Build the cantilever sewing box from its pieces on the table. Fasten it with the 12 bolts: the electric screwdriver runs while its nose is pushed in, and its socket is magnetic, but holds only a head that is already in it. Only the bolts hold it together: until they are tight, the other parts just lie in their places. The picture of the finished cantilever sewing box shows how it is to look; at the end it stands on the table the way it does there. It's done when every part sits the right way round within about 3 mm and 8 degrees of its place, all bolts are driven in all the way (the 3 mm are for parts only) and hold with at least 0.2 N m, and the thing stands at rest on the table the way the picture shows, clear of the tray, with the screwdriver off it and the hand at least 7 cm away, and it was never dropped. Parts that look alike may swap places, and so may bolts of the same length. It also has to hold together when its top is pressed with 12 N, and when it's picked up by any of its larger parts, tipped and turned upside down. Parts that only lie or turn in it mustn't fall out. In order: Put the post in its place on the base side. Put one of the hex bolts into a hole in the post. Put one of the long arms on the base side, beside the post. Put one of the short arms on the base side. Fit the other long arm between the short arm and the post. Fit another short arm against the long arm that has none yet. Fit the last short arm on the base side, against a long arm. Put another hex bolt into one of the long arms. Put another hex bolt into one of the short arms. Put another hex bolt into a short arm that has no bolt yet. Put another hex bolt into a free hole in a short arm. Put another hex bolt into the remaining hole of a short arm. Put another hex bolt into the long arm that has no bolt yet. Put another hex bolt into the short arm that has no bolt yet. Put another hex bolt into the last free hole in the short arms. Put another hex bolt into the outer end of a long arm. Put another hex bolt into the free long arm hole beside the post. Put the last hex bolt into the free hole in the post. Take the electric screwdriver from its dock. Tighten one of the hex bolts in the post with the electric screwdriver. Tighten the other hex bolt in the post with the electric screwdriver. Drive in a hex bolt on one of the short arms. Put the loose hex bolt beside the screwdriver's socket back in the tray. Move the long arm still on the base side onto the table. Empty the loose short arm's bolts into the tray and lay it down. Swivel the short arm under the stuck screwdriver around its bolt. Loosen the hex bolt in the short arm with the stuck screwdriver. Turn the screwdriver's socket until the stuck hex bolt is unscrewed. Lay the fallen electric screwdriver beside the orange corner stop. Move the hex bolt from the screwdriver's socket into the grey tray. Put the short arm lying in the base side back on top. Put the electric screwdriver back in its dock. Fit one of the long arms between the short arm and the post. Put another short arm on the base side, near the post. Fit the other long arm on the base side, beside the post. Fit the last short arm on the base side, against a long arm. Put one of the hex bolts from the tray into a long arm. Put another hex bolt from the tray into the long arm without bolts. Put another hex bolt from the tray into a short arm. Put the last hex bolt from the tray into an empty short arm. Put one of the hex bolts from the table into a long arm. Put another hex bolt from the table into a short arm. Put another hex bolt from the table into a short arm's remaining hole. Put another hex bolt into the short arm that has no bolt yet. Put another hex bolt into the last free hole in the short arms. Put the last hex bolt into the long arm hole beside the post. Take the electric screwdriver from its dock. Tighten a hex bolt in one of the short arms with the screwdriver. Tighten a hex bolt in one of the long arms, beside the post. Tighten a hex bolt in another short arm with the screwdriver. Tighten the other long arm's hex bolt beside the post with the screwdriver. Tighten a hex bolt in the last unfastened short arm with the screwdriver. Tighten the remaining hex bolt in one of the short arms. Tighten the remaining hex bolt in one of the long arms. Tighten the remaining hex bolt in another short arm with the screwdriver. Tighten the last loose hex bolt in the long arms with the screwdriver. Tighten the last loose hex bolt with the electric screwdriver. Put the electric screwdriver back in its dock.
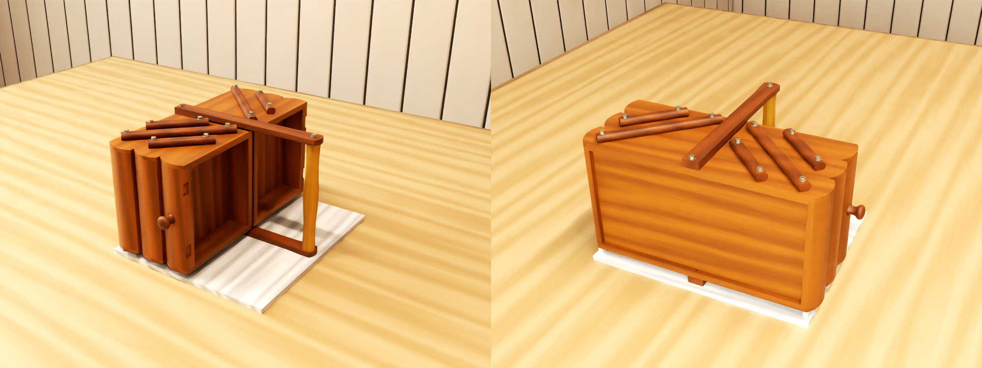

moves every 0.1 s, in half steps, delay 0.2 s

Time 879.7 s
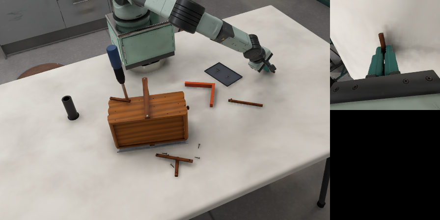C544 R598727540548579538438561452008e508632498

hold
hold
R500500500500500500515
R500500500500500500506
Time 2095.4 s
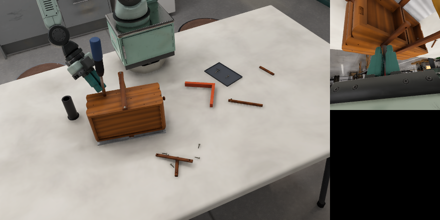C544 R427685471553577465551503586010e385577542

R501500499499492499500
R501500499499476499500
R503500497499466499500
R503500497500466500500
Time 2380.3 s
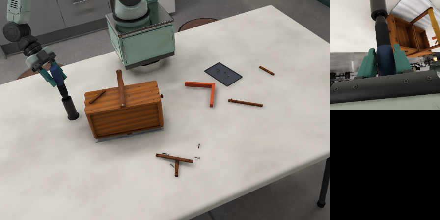C544 R386683483555572459560500580037e386575542

R499502501
R500504500
R500506500
R500506500
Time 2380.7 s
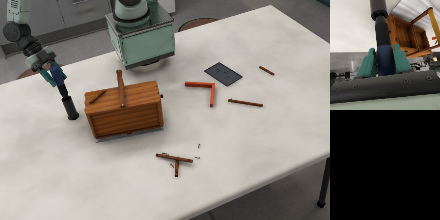C544 R386684483555572459560500580037e385576544

R500506500
R500504500
R500504500
R499504499
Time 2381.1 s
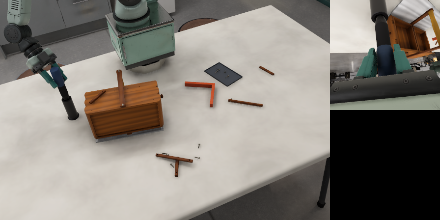C544 R386685483555572459560500580037e384577544

R500504500
R499504501
R499506501
R500506500
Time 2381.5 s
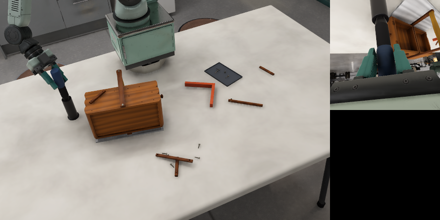C544 R386687483555572459560500580037e383578544

R499506501
R499496501
hold
hold
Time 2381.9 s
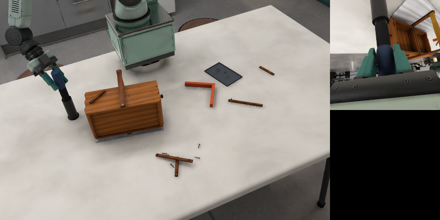C544 R386688483556572458560500580037e383578544

hold
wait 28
R500500500500500500519
hold
hold
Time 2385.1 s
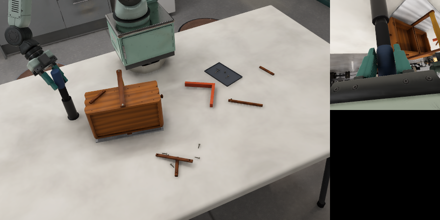C544 R386687483556572459560500580037e383578544

hold
R499496501
R490482507
R483468514
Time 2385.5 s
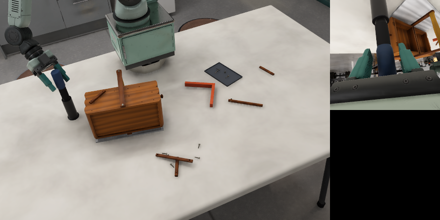C544 R386687483556572459560500580056e383578544

R480460516
R478458518
R475456518
R475456518
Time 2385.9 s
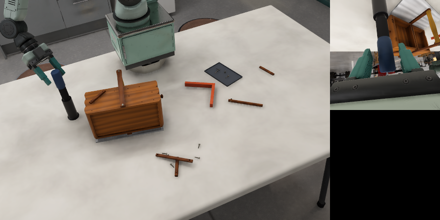C544 R382679486555572458560500580056e386573547

R477456519
R478460518
R484470512
R490480507
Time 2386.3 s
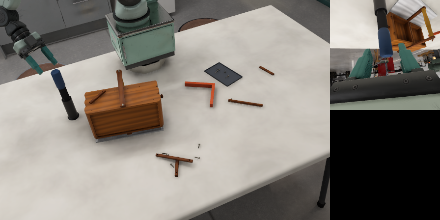C544 R377670490555572458560500580056e389570550

hold
R499498501
hold
hold
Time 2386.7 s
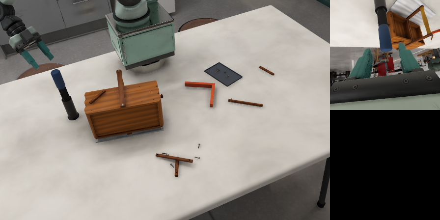C544 R375666491556572458560500580056e390568551

Re494502511
hold
hold
R501498499
R503486497
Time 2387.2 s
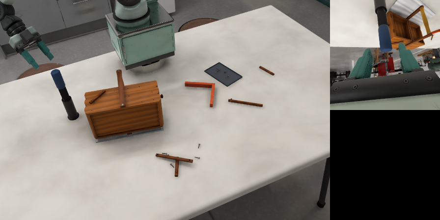C544 R375667491556572459560500580056e389568553

R507474490501500501500
R528476471504498504500
R551486449505496506500
R567494440505496509500
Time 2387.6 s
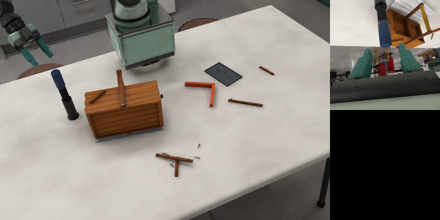C544 R378662488555573460559500581056e393566551

R576502437507496510504
R580508442507494510500
R585510448505494509500
R588514453505496509500
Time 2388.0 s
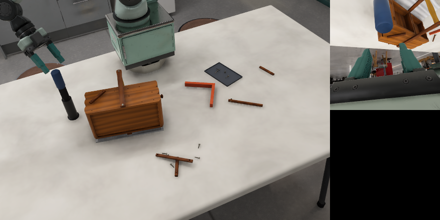C544 R394663475551579466556500583060e401562544

R591516459507496510500
R593516465507494510500
R594516469507496510500
R596518473507496510500
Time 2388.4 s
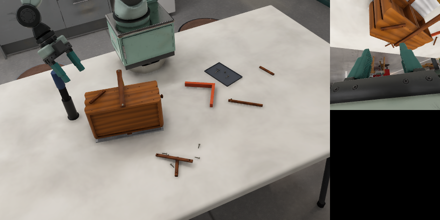C544 R414666466546584471553500585060e410559536

R598518479507494510500
R595516485505494509500
R599516489504496510500
R599516495505496511500
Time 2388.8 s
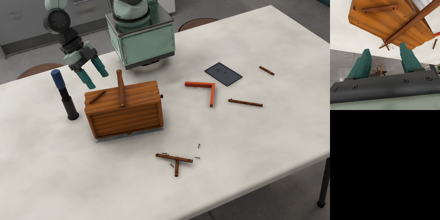C544 R436670462541588477550499587060e420558530

R599516498507494510500
R596516503507496510500
R597516508505496511500
R597514510504494510500
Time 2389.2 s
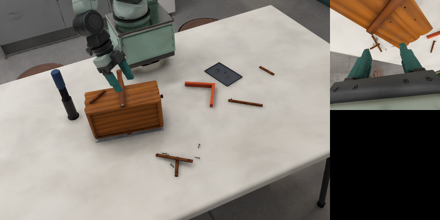C544 R458674461534592483547499588060e433557524

R599516515504494510500
R597518516507496510500
R597522516507496510500
R597526519504496510500
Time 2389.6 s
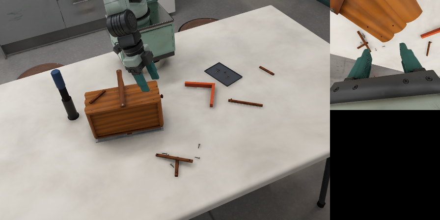C544 R476677464528595487544500590060e444557522

R595530523504496510500
R593538526504494510500
R587542526503494509500
R585544527504496507500
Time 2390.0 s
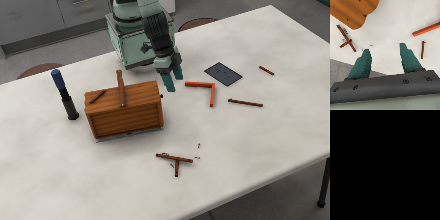C544 R500684470519598492540500592060e466561518

R587544528505496509500
R584540525504496510500
R585542530503496509500
R588542533503496509500
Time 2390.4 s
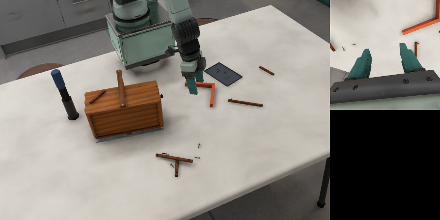C544 R519694476513599495537500593060e485568517

R587540531503496509500e586544521
R587540531503496509500
R585538533504496507500
R587534531503498506500
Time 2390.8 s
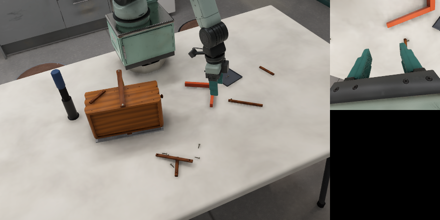C544 R538703483506600498534500594060e503578521

R580530527503498506500
R571526521503496506500
R558522512
R537520507
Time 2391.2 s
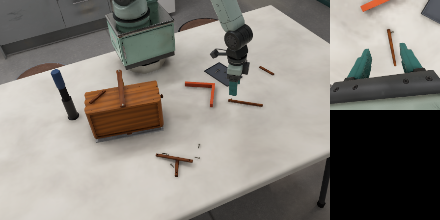C544 R555710489501600500532499595060e516589525

R514520503500500500500
R503514500
hold
hold
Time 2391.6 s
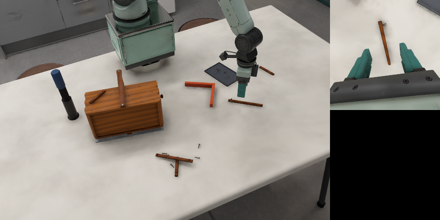C544 R560714490500600501532499595060e520594526

hold
hold
R500500500
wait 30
R500502500500500500460
R501512499500500500460
R506526497500498500460
R509540495500498500471
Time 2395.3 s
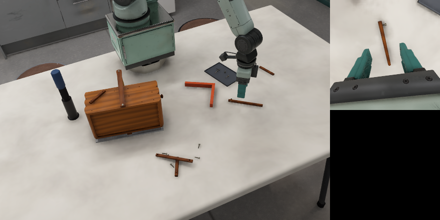C544 R560714490501600500532499595055e520595525

R509544495499498501500
R506540495
R503530497
R501524499
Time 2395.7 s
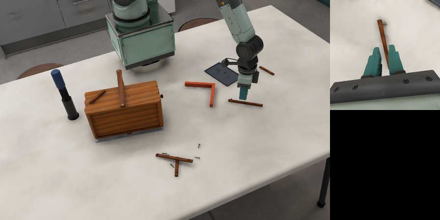C544 R562723489500600500530500595019e523603524

R501524501
R500516500
R500510500
R500506500
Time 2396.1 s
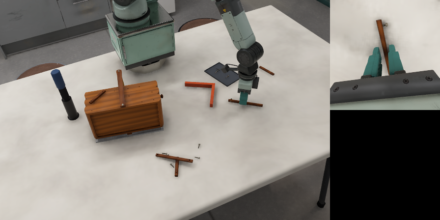C544 R562728489500600500531500595019e524606523

R500506500500500500494
R500504500
hold
hold
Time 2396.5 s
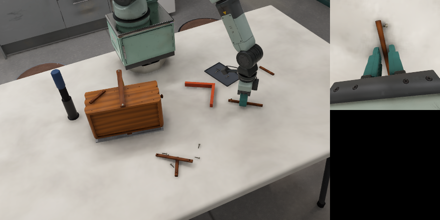C544 R562730489500600500531500595019e524607522

R500500500500500500497
hold
R500500500500500500490
hold
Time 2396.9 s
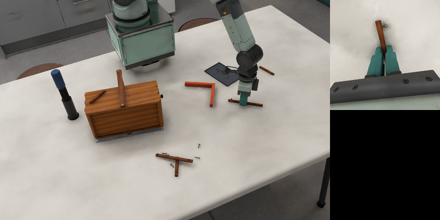C544 R562730489500600500531500595010e524607522

hold
hold
hold
hold
hold
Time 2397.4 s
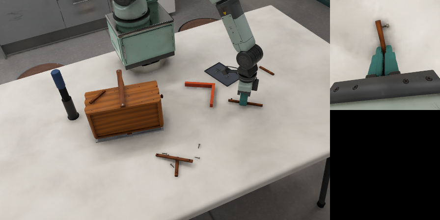C544 R562730489500600500531500595008e524607522

Re485498478
hold
R500496500
R501490501
R500486500
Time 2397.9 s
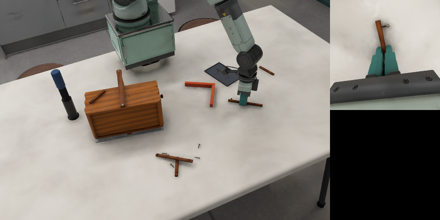C544 R562730489500600500531500595008e522607520

R500488500499500501500
R500492500494500503500
R500494500487500504500
R499498499479500506500
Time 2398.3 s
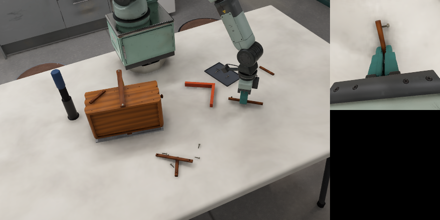C544 R562727489499600498530502595008e522605522

R499500499474500508500
R501498499473500509500
R500498500471500510500
R499498499471500510500
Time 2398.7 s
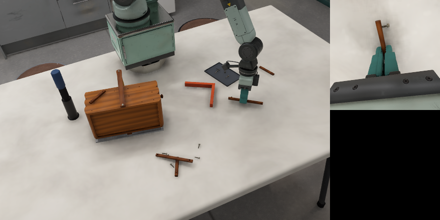C544 R562727489494598480530520593008e529605534

R499500499470500509500
R499500499470500509500
R500500500471500510500
R501500499471500510500
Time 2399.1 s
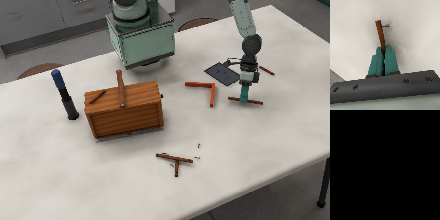C544 R562726488487591460528542586008e537610552

R501500499471500510500
R500500500471500510500
R499500499473500509500
R500500500474500508500
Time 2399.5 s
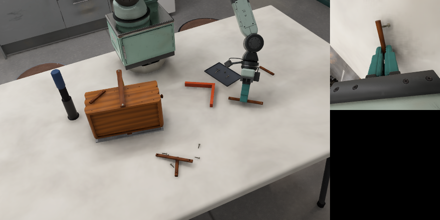C544 R562726488481579441524562575008e541621569

R500500500479500506500
R500500500483500505500
R500500500489500505500
R500500500494500503500
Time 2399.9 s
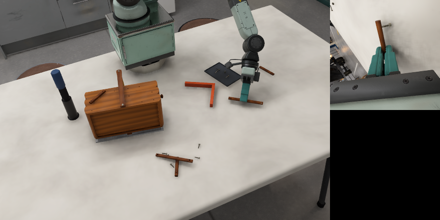C544 R562726488477567429521574564008e542632579

hold
hold
hold
hold
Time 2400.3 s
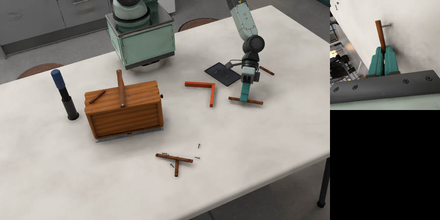C544 R562726488477565427520576562008e541634581

Re500490489
hold
hold
hold
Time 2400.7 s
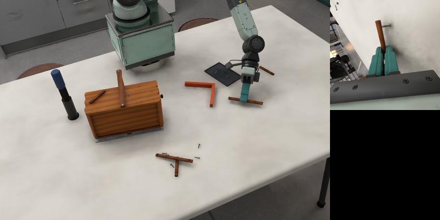C544 R562726488477565428520576562008e542632579

hold
hold
hold
hold
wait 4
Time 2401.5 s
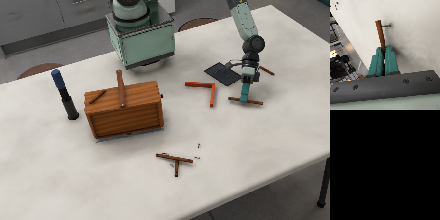C544 R562726488477565428520576562008e542632579

hold
R499498499
R500498497
R500496497
R497496497
R497496497
R499496496
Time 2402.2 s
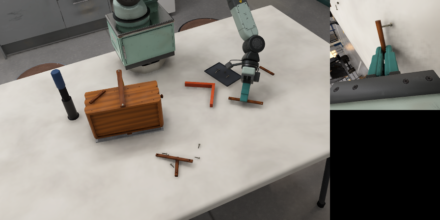C544 R562726488477565428520576562008e542632579

hold
R500496497
R500496497
R497496497
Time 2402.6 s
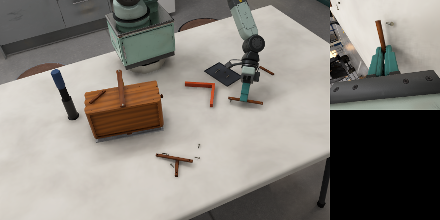C544 R562725487477565428520576562008e542631578

R497496497
hold
R500496497
R500496497
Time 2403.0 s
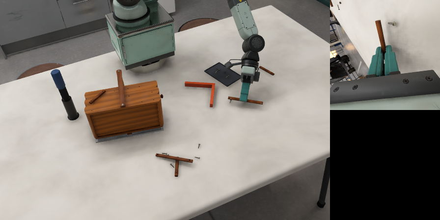C544 R561724486477565428520576562008e542630578

R500496497
R500496497
R499490499
R499484499
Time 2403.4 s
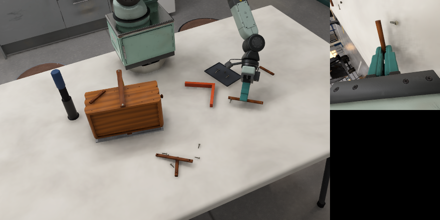C544 R561723486477565428520576562008e542630578

R500482500
R500484500499500501500
hold
hold
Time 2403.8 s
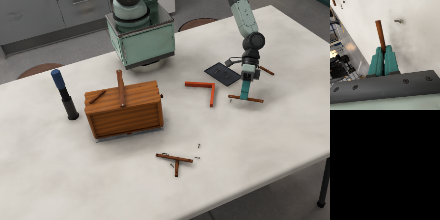C544 R561720486477565428520576562008e541627578

hold
hold
Re499484484
hold
hold
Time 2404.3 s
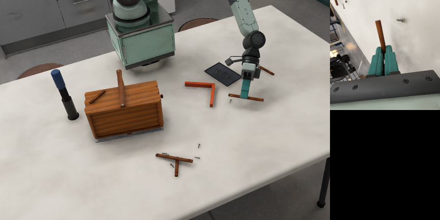C544 R561720486476564427519577561008e541626577

hold
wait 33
R500496500504500499500
R501488501509504497500
R506488503520510492500
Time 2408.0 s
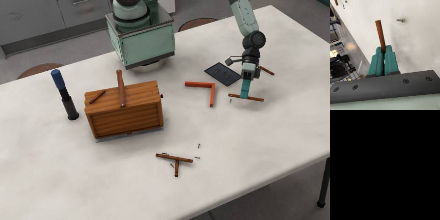C544 R561720486476565427519576562008e541624576

R513500505537518484500
R518508508550522478500
R521510511556526472500
R525508512556526469500
